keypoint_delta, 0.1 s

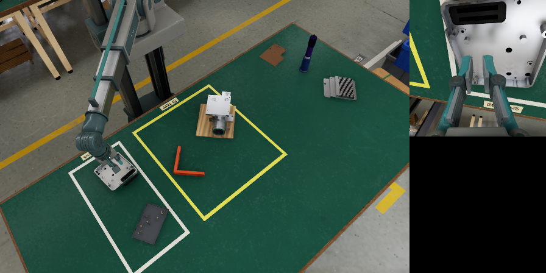R -421 1113 602, 12 98 14, -73 18 -66, 13. Base. Camera 1185, -4 84 55, 100 5 0

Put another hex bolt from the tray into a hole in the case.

R501496474527492495534496489 B500500500
